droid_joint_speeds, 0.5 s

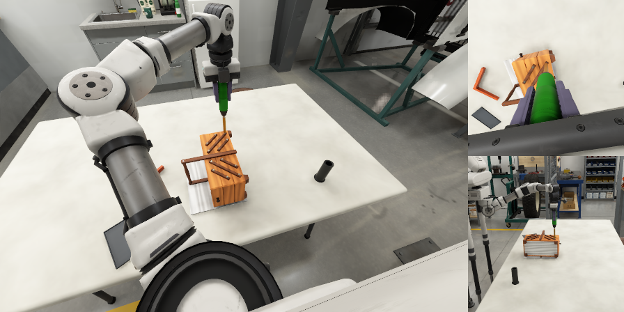R joints -27 113 90 76 68 96 -50, 803 -139 328, 0 0 -100, -2 -100 0, 33. Torso joints 640. Base. Head -16 49. Camera 244 -21 668, 63 -18 -76, -27 -96 0

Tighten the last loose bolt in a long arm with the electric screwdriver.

[0.00, -0.01, 0.00, 0.01, 0.00, -0.01, 0.00, 0.80, 0.000, 0.000, 0.000, 0.000, 0.00, 0.00]
